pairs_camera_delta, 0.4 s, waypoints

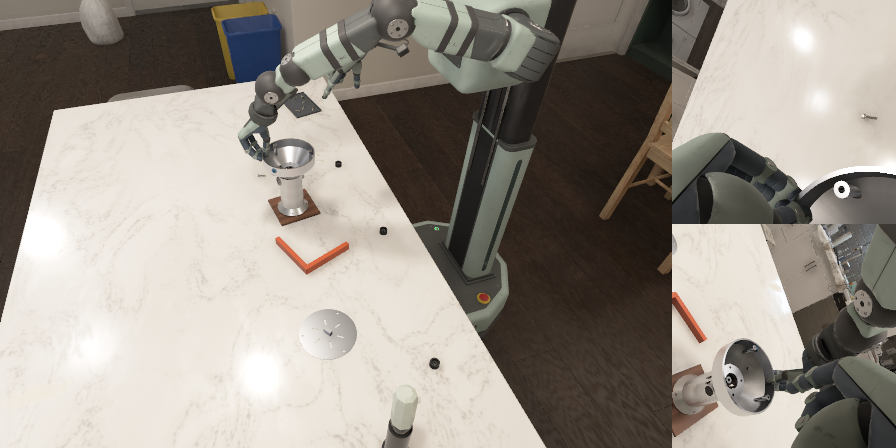R 13 -321 1105, -17 63 76, -77 39 -50, 61, tips 13 -11 103, 13 89 104, 5 37 63, -8 34 55. L -182 -176 1149, 24 74 63, 92 5 -39, 0, tips 13 -33 104, 17 -43 105, 4 -42 104, -9 -36 101. Base. Camera 1613, -1 -71 -70

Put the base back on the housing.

R: position x=+0 y=+0 z=+0 grip=+1 thumb thumb_x=+1 thumb_y=+0 thumb_z=+0 index index_x=+0 index_y=+0 index_z=+0 middle middle_x=+0 middle_y=+0 middle_z=+1 ring ring_x=+0 ring_y=+0 ring_z=+0 | L: position x=-1 y=+1 z=+0 rotation rx=+0.2 ry=+0.3 rz=+0.1 grip=+1 thumb thumb_x=+3 thumb_y=-31 thumb_z=-18 index index_x=-1 index_y=+17 index_z=-9 middle middle_x=+0 middle_y=+11 middle_z=-6 ring ring_x=+0 ring_y=+2 ring_z=-1 | base forward=+0 left=+0 turn_left=+0.0
